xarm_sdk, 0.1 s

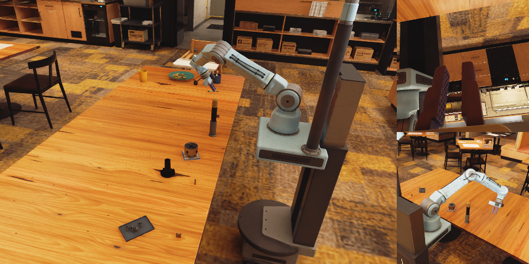R 487 -343 201, -57 -4 -82, 7 -100 0, 16. Base. Camera 224 1409 881, 17 -85 -49, -97 -22 4
arm.set_servo_cartesian([487.3, -342.7, 201.1, -179.8, 35.1, 4.3])
arm.set_gripper_position(189)
base.move(0.0, 0.0, 0.0)

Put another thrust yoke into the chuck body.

arm.set_servo_cartesian([487.3, -342.6, 199.6, -179.8, 35.1, 4.3])
base.move(0.0, 0.2, 0.0)
